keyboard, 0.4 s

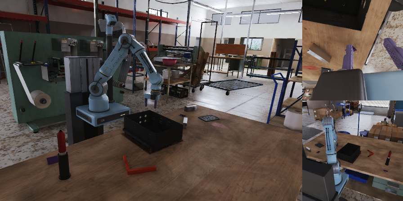R 43 418 1298, -1 100 0, -89 -1 45, 63. Base. Camera 559, 1 28 96, 100 -4 0

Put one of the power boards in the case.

> d69 f16 w52 q13
